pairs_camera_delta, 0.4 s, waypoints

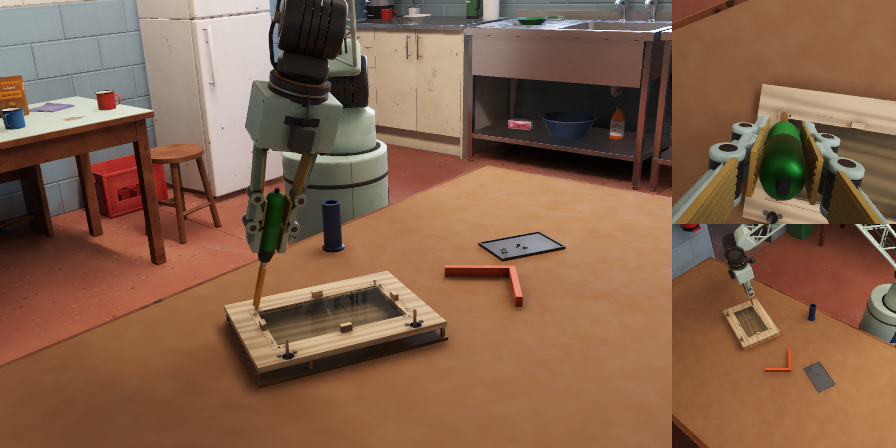R -108 18 1121, -22 87 43, 91 3 40, 31. Base. Camera 574, -5 -94 -35

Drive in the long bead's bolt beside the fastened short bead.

position x=+0 y=+2 z=+1 rotation rx=-0.1 ry=+0.0 rz=+0.0 grip=-11
